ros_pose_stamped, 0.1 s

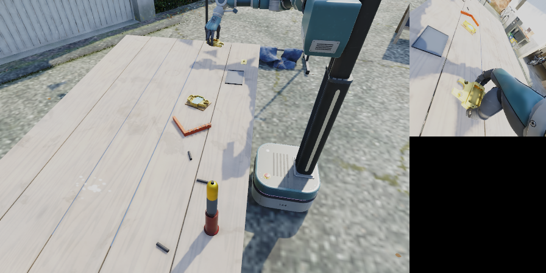R 550 -366 863, 1 0 -100, 36 93 1, 64, tips 15 4 125, 24 83 125, 6 83 125, -10 43 56, -22 42 51. Base. Camera 305 1181 1538, 14 -71 -69, -98 -19 -1
pose: {position: {x: 0.5505, y: -0.3660, z: 0.8628}, orientation: {x: 0.183, y: 0.983, z: 0.002, w: 0.006}}
gripper: {position: 0.0639}
thumb: {thumb_x: 0.0154, thumb_y: 0.0044, thumb_z: 0.1246}
index: {index_x: 0.0241, index_y: 0.0833, index_z: 0.1255}
middle: {middle_x: 0.0058, middle_y: 0.0833, middle_z: 0.1252}
ring: {ring_x: -0.0097, ring_y: 0.0430, ring_z: 0.0557}
little: {little_x: -0.0219, little_y: 0.0419, little_z: 0.0506}
base: {forward: 0.0000, left: 0.0000, turn_left: 0.000}

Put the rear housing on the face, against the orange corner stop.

pose: {position: {x: 0.5504, y: -0.3672, z: 0.8623}, orientation: {x: 0.183, y: 0.983, z: 0.002, w: 0.006}}
gripper: {position: 0.0489}
thumb: {thumb_x: 0.0154, thumb_y: 0.0204, thumb_z: 0.1243}
index: {index_x: 0.0230, index_y: 0.0761, index_z: 0.1246}
middle: {middle_x: 0.0061, middle_y: 0.0750, middle_z: 0.1243}
ring: {ring_x: -0.0098, ring_y: 0.0432, ring_z: 0.0556}
little: {little_x: -0.0212, little_y: 0.0411, little_z: 0.0512}
base: {forward: 0.0000, left: 0.0033, turn_left: 0.000}
